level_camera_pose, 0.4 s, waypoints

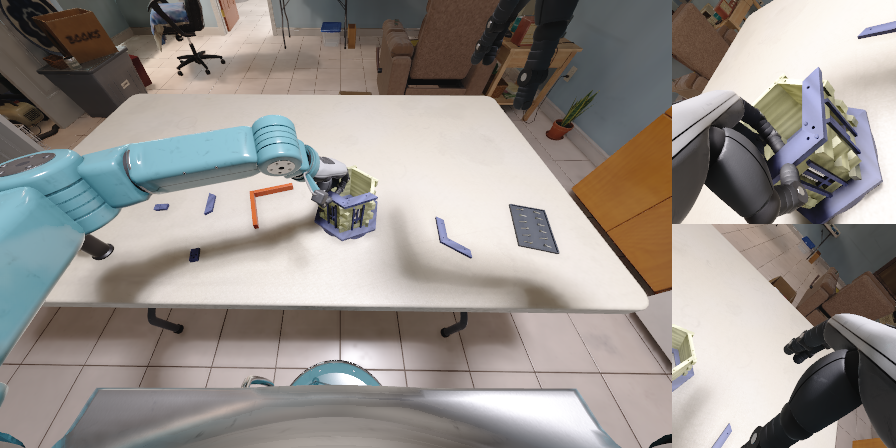R 197 116 301, 0 100 0, 0 0 100, 96, tips 15 -12 123, 21 106 124, 4 106 125. L -9 406 355, 1 100 -1, -64 -1 -77, 5, tips 18 -33 106, 18 -61 107, 7 -45 63. Base. Head 0 55. Camera 524, 0 82 57, 100 0 0
R549529325500600500500500600096t500500500i500500500m500500500 L498601339501600499436499423005t500500500i500500500m500500500 B500500500 E500500

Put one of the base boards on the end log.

L497600337499600496436496423000t500496498i500503499m500500501
